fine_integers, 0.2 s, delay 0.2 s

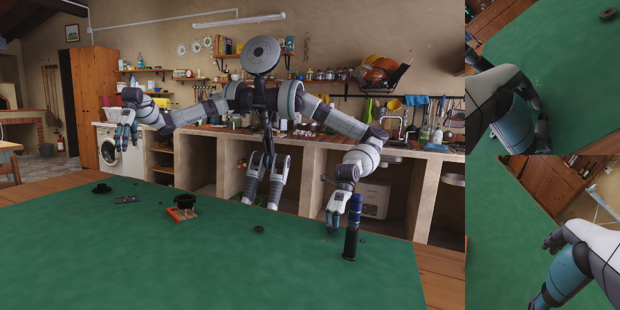R 827 -334 307, 0 -1 -100, 91 42 0, 116, tips 21 -10 153, 34 126 154, 9 127 154. L 569 547 4, 0 0 -100, -100 1 0, 11, tips 24 -36 133, 26 -81 136, 8 -54 93. Base. Camera 1669 665 531, -86 -46 -21, -48 88 2
82746,-33381,30663,16922,26416,-87,11603,2144,-992,15304,3395,12639,15434,908,12665,15440,56890,54711,435,22093,-22286,-15,1135,2372,-3572,13332,2580,-8064,13556,833,-5432,9283,0,0,0

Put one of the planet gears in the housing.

82761,-33372,30662,16920,26415,-85,11627,2170,-1061,15228,3385,12641,15430,910,12649,15442,56820,54635,99,22097,-22287,-15,1137,2409,-3555,13357,2558,-8069,13558,830,-5443,9255,-8,0,0
